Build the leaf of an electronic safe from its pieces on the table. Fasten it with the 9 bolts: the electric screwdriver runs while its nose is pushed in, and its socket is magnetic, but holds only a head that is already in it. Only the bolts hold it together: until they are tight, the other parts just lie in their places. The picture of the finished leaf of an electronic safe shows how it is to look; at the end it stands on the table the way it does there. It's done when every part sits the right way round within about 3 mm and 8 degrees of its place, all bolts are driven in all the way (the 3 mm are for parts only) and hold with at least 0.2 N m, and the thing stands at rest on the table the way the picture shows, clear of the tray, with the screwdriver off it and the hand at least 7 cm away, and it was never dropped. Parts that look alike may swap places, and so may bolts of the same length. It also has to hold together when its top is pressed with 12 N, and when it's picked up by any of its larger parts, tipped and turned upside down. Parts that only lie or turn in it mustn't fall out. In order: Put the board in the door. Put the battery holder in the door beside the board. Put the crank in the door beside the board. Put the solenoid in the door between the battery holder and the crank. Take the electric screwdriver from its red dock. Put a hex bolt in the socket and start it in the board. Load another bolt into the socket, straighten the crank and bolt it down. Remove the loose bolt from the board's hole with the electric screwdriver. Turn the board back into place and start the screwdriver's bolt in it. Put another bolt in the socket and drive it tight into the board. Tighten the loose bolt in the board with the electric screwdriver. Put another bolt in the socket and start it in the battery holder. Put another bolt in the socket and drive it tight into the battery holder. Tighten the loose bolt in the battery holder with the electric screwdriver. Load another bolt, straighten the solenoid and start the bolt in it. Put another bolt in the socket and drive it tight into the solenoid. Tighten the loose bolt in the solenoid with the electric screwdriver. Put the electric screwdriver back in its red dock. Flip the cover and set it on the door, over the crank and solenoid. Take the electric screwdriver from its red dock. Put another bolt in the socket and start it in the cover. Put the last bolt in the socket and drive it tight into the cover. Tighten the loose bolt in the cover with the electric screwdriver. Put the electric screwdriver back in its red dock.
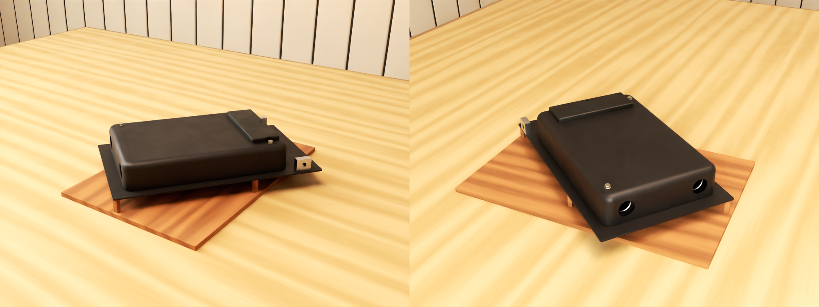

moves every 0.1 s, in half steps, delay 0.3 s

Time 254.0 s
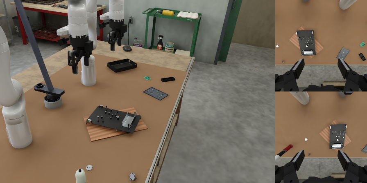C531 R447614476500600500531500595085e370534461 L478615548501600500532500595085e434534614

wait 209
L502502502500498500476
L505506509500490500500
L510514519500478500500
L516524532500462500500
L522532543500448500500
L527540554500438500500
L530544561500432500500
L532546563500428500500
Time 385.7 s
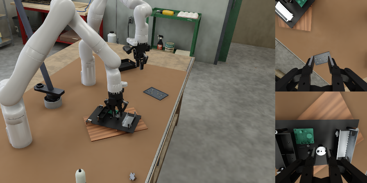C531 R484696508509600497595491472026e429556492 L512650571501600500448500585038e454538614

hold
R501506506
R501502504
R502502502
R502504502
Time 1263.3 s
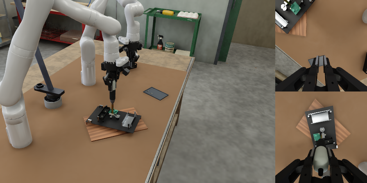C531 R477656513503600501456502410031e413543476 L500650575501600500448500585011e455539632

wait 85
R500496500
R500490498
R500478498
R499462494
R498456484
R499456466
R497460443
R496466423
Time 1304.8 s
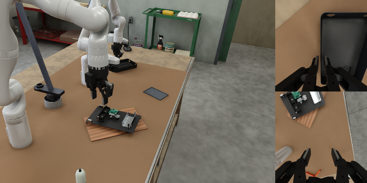C531 R470633448500600500578500438057e393536453 L467699703498600496563499423014e446551673

L500504500
hold
L500502500
hold
hold
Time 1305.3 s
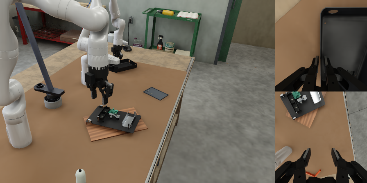C531 R470633448500600500578500438057e393536453 L467703703498600496563498423014e448554676

hold
hold
hold
hold
L500500500500500500486
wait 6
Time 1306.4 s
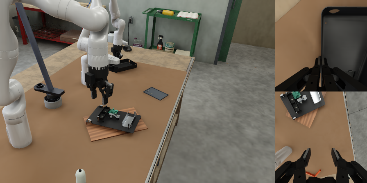C531 R470633448500600500578500438057e394536453 L467703703498600496564499423000e448554676

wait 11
R500500500500500500505
R501500504504502501500 L500496500
R505500509510504503500 L500492500
R510502515517508506496 L500484500
R513502524527512510500 L500476502
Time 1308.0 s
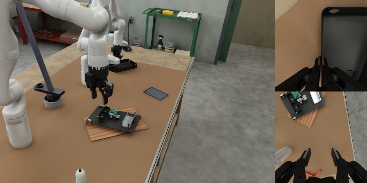C531 R470633448500600500578501438059e394536453 L467703703498600496563499423000e448554676

R516502530535516511500 L500458500
R519502537541520511500 L498444500
R521504539545520510507 L500430498
R523502539547520508500 L501424492496500499500
R525502538550520507500 L505426476492500501500
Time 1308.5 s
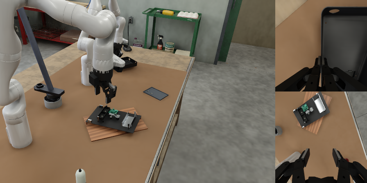C531 R473633454494597522571520432062e401539449 L467697702498600497563499423001e446551672

R525500540548520506500 L506438458488500502500
R523500539548522504500 L509458433483500506500
R523498539548522502500 L515472415481498508500
R524500535548522500500 L517482401477498509500
R525500538549520498500 L516486397477500507500
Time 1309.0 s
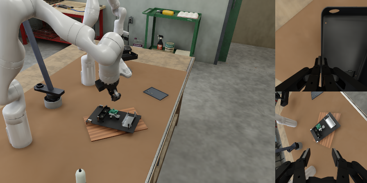C531 R479634464494580560556552436059e411544438 L468680696496600491563496423001e441543660

R525500538549520496500 L516488393475500507500
R524498535547520494500 L514488393475500509500
R524498535547522492500 L516486395475500509500
R524500535547522492500 L514488395475500509500
R524502535545522492500 L514488397475500509500
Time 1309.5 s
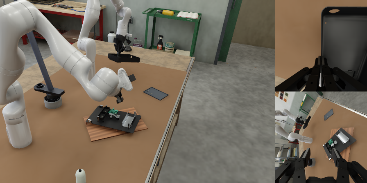C531 R486633474508549587546576454059e416551425 L472676670489596473565486425001e443542654

R524498535542520489500 L516488397473498506500e517508512
R522498535536516491500 L518486395473498506500
R517500539527512494500 L518486395475500507500
R515500536517508494500 L518488395475500507500
R512500534508506497500 L516488395473498506500
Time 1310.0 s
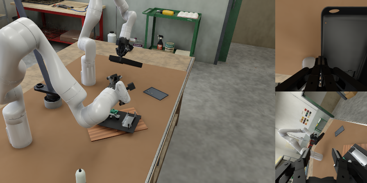C531 R492633483526511596546586477059e421561411 L476673643482587453567476430001e448542653

R509498525 L516486395473498506500
R504500517 L516486395475500507500e538520517
R501500506500500500500 L516486395475500507500
R499500504 L516486397475498507500
L516486397475498507500
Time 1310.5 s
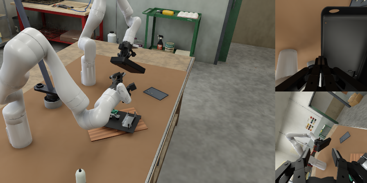C531 R495633491532500595548586484059e426567408 L481670616476574436569467436001e456545655

L516488397475498507500
L516488395473500506500e560540520
L518486395473498506500
L518484395475498507500
L518484397475498507500
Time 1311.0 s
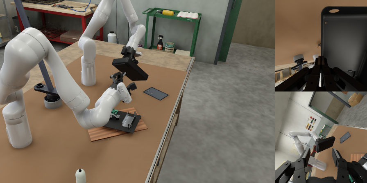C531 R495633492532500595548586484059e427567408 L485667588472557423572460444000e468552657

L518486397475498507500e569558509
L517488399475498507500
L517488399475498507500
L517488399475498507500
L518486397475498505500
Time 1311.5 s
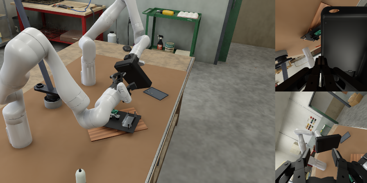C531 R495633492532500595548586484059e427567408 L490663561468537413576455453000e486564659

L520486398475498505500
L517486399475498507500
L519488402475496507500
L514490411479496505500
L510492423483498504500e542568469
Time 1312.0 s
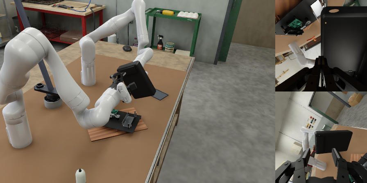C531 R495633492532500595548586484059e427567408 L494660534467516407579451463000e505582654

L503492444488498502500
L501496464
L499498480
L499498490
L499498496498500498500
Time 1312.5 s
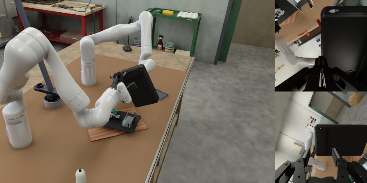C531 R495633492532500595548586484059e427567408 L497658515467500405582451471000e519601645

hold
hold
hold
hold
hold
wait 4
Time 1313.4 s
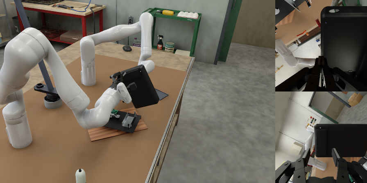C531 R495633492532500595548586484059e427567408 L497658513468500405582450472000e520602644

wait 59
R500500500500500500492
R501500504
R505500511
R507500521
R509502525502500500500
R510502532
R512502532502502500500
R510498528
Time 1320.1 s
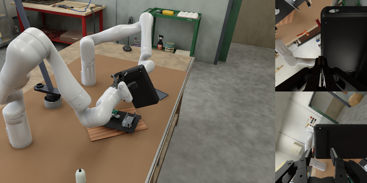C531 R496633495531500595548586484051e428568409 L497658513468500405582450472000e520602644

R507500521
R506500513
R503498510
hold
hold
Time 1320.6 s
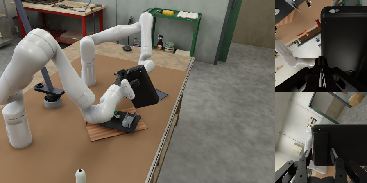C531 R499633502532499595548587485051e431569411 L497658513468500405582450472000e520602644

R500500502
hold
hold
hold
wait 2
R500500498500500500460
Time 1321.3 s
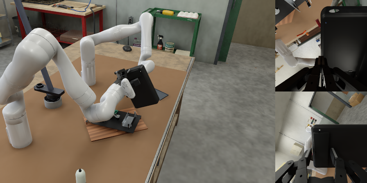C531 R499633503532499595548587485051e432569412 L497658513468500405582450472000e520602644

R500500498500500500460
R500500500500500500460
hold
R500500502500500500463
L500500498
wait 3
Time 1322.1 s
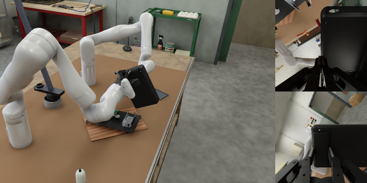C531 R499633502532499595548587485037e432569412 L497658513468500405582450472000e520602644

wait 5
L500498500500500500514
L500498500500500500512
hold
hold
L500502500
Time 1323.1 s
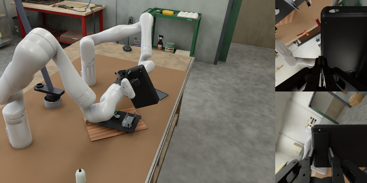C531 R499633502532499595547587485037e432569412 L497658513468500405582450472000e520602644

hold
hold
R500498498500500498500
hold
hold
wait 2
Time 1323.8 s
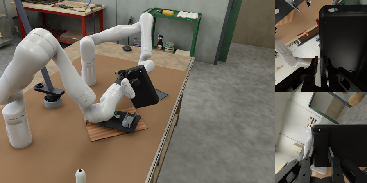C531 R499633503532499595547587485037e432569412 L497658513468500405582450472018e520602644

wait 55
R500498498 L501500504
R499498494 L505500511
R493498489 L509500523
R488498482496496499500 L513498540502500498500
R484496486488490502500 L521494557508500497500
R479496491479484503500 L527488570515502494500
R471494504471478506500 L530480579523504491500
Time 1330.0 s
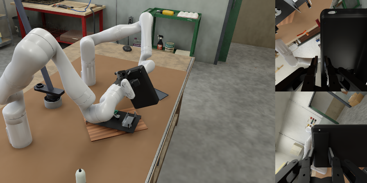C531 R499633501532499595547587485037e431569411 L497658515468500405582450472018e519602646

R466494514461472507500 L533476585534506488500
R465492520455468504500 L535472587540506485500
R465492520453468502500 L533470589543506483500
R465492520454468500500 L534470591543506483500
R463490521452468496500 L532470591543508483500
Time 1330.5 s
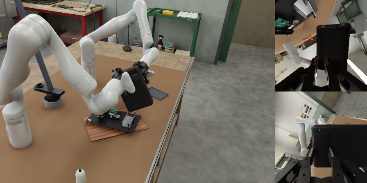C531 R492633500516521597546585474037e425558420 L504654534467518407579451463018e505579651

R465498520452466494500 L534470591543508483500
R465510520453466492500 L535470589543506481500
R465530518453466490500 L536470592543506481500
R465548520453468486500 L536470592543508481500
R467566518456468484500 L536470592543506481500
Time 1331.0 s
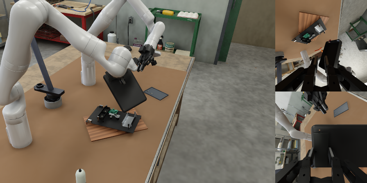C531 R482631505490559580556570455037e420548439 L513647558469555422570458442018e481553642

R467576518456466482500 L536468592543506481500
R470580516457466478500 L536466592543506481500e467482477
R469580518457468474500 L536468594543506479500
R468580516459468472500 L536468594543508479500
R470580516461468473500 L536466594543506479500
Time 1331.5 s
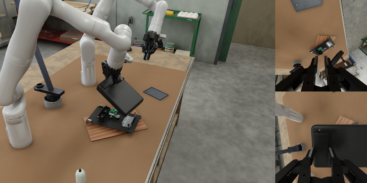C531 R473645509479587545576543452037e420546454 L522639582478583450562472426018e467544634

R474576515467472473500 L537468588541506479500
R478572513475478478500 L532472579537506481500
R485564508484484484500 L526480562528504486500
R492556501491492491500 L517484543519502490500
R498542500 L509490521513502494500
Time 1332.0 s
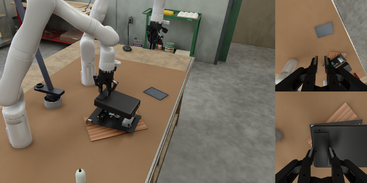C531 R466667514492599508594510467037e417544470 L530630606492598484555490417018e460540629

R498528500
R498516500
hold
R502500500 L500500500
hold
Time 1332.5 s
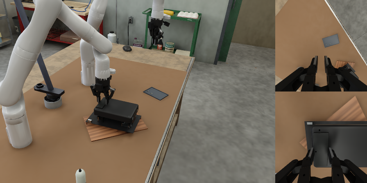C531 R463680514498600500596501473037e421547477 L534626616500600499552499415018e457539627

hold
R500498500499498496500
hold
hold
hold
hold
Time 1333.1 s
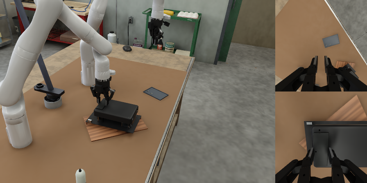C531 R463681514499600500596501473037e421547477 L534626616500600500552500415018e457539627

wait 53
R500498500500502498500
R502500498502502498500
R502502498
R502504498
R500506500
R500506500
